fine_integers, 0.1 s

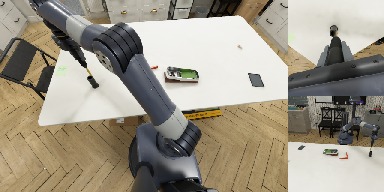R 475 430 256, -1 0 -100, -36 -93 0, 30. Base. Camera 5 150 676, 46 -5 -88, -10 -100 0
47525,43038,25633,30848,-5815,-107,3047,0,0,0

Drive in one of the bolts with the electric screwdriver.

47848,38273,26649,30528,-7287,-118,0,0,0,1
